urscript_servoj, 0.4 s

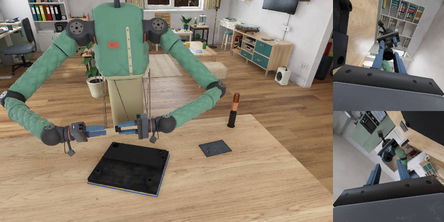R joints 36 47 -49 102 -37 49 -146, 725 -107 199, 0 100 0, -50 0 -87, 44. L joints 45 40 -61 102 142 -37 6, 727 -27 200, 1 -100 -1, 0 -1 100, 28. Torso joints 705. Base. Camera 1531 21 758, -84 17 -51, 19 98 1
servoj([0.6340, 0.8195, -0.8528, 1.7835, -0.6382, 0.8552, -2.5427]) # right
rq_move(154) # right
servoj([0.7805, 0.6903, -1.0668, 1.7881, 2.4728, -0.6425, 0.1014]) # left
rq_move(190) # left
set_torso([0.705])
set_base([0.000, 0.000, 0.0000])

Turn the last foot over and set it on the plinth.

servoj([0.6512, 0.7924, -0.8841, 1.7870, -0.6559, 0.8199, -2.5345]) # right
servoj([0.7771, 0.6890, -1.0661, 1.7853, 2.4732, -0.6441, 0.0972]) # left
rq_move(255) # left
set_torso([0.708])
